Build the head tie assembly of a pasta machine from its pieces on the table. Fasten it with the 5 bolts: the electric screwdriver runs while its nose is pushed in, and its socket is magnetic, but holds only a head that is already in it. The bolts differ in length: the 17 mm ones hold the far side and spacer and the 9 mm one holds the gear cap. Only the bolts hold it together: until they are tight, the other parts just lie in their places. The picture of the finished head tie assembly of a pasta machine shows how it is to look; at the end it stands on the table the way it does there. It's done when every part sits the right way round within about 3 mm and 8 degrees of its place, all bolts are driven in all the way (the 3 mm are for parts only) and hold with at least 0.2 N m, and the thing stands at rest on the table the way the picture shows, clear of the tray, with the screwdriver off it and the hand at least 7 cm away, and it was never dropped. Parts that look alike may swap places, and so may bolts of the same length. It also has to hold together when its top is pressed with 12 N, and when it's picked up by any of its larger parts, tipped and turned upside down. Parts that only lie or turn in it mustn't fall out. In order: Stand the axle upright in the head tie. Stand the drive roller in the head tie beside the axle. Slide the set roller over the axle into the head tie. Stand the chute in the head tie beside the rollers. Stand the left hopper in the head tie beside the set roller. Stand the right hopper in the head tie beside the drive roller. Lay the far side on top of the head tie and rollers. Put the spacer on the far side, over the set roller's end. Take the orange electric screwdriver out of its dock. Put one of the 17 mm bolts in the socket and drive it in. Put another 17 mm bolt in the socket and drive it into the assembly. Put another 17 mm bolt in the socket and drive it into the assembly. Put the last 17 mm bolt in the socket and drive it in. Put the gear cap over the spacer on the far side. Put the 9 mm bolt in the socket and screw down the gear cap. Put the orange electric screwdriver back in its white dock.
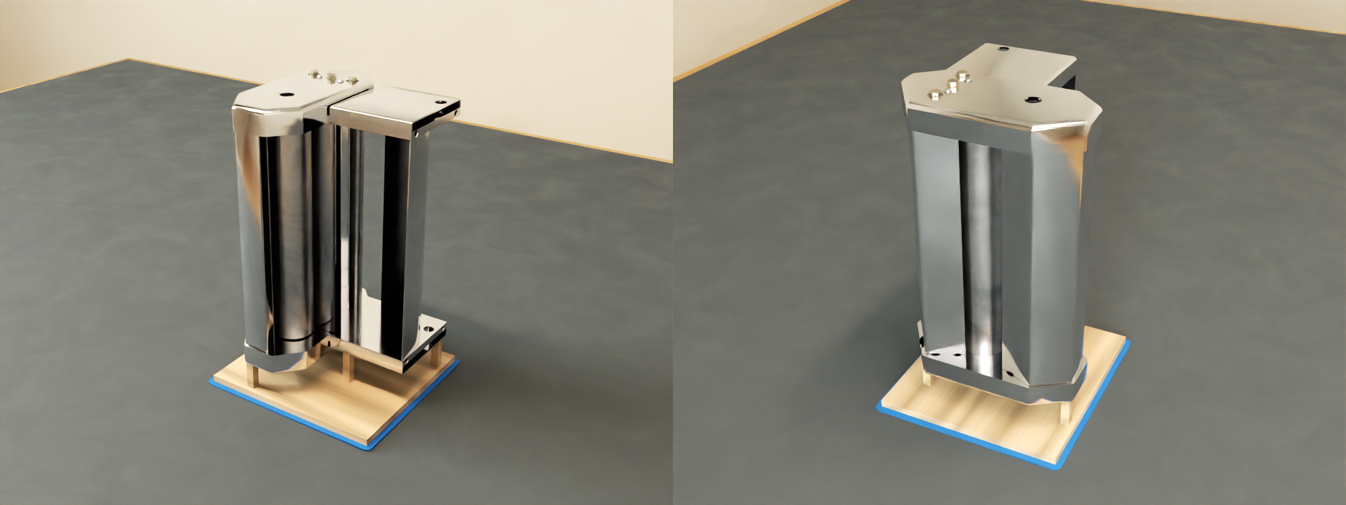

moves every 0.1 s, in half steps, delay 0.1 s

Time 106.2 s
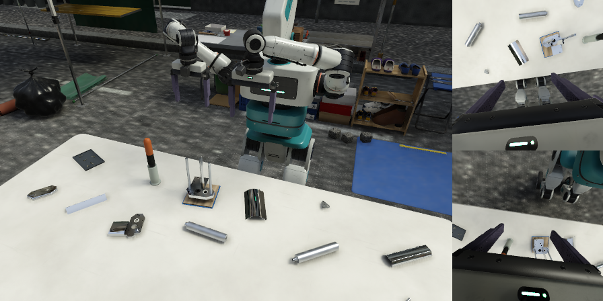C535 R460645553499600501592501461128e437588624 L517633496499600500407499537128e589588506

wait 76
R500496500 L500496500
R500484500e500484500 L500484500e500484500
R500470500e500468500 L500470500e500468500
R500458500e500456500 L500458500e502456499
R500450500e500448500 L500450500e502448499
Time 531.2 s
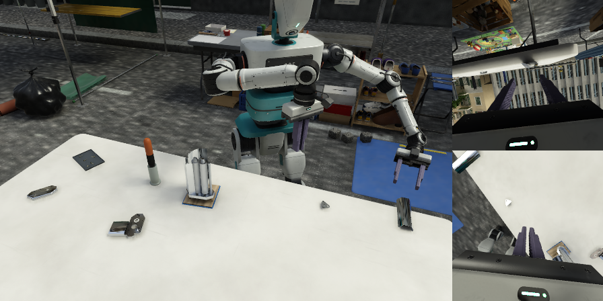C535 R555649470502600499411501454008e488599500 L673708487453521414587497451068e685646600

L499536496495488494500
L500520500497494497500
hold
hold
L500500500
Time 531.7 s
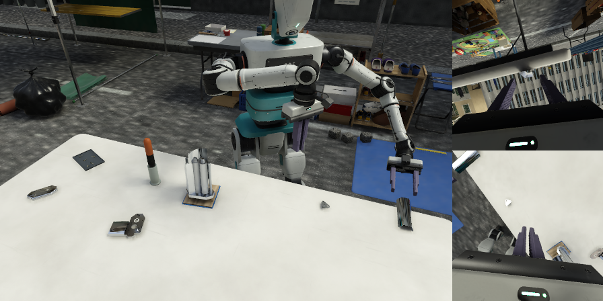C535 R555649470502600499411501454008e488599500 L672715486463518409592490461068e682653601

hold
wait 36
L499500496494500502500
L499504490482500507500
L498506489477500510500
L499502490480498507500
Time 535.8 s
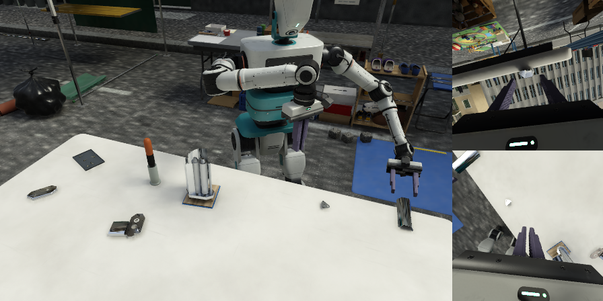C535 R555649470502600499411501454008e488599500 L672716484462509408592491462068e679657599

L499504490485498505500
L496512490
L493516482
L491510474
L488504471
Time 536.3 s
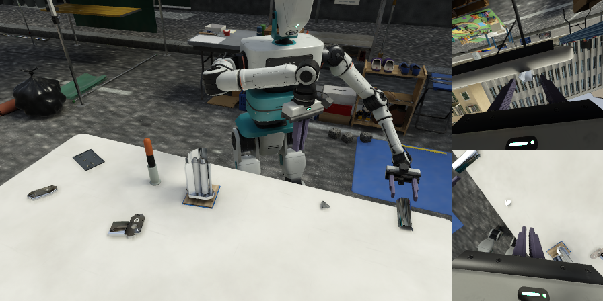C535 R555649470502600499411501454008e488599500 L671718480463499407592490463068e672665592

L489502469
L489502472
L490502477
L491502481
L497502487
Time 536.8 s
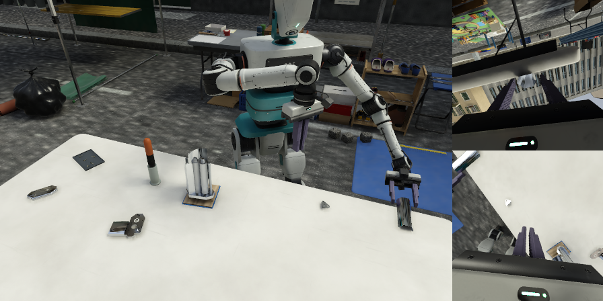C535 R555649470502600499411501454008e488599500 L668719473463500407592490463068e668667585

L498500491
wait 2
L500500500500500500460
L500500500500500500460
L500500500500500500460
hold
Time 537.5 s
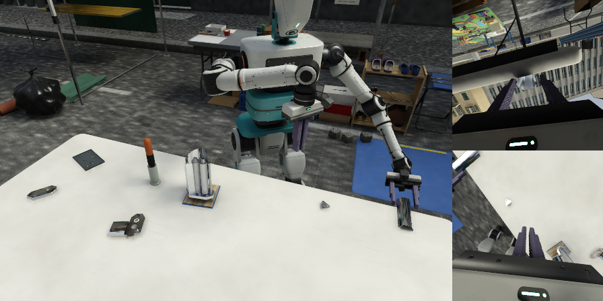C535 R555649470502600499411501454008e488599500 L667719471463500407592490463068e667667583

L501500502500500500460
L500500500500500500490
L500500500500500500490
L500500500500500500490
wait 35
L502486499
L500458497
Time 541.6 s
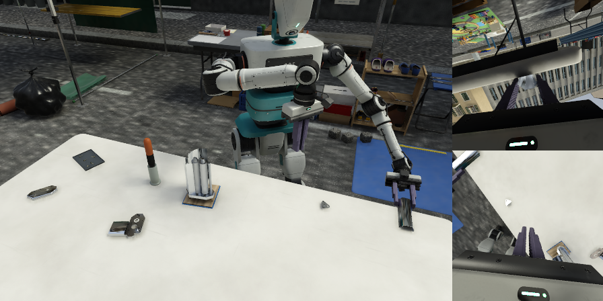C535 R555649470502600499411501454008e488599500 L667718471463500407592490463048e667667583

L499430496
L492410494
L484404485e542450530
L475404474
L468406467
